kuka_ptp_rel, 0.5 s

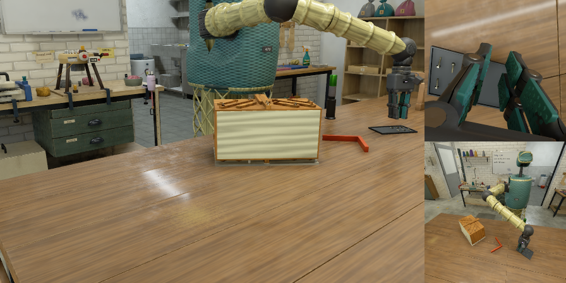R joints 98 11 67 82 95 71 95, 815 101 82, 8 -4 -100, -44 -90 0, 21. Torso joints 626. Base. Camera 1552 -1230 387, -79 54 -29, 56 83 -1

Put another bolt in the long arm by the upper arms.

PTP_REL {A1 -4.38, A2 -4.01, A3 0.78, A4 -7.29, A5 2.65, A6 -0.57, A7 -4.16}
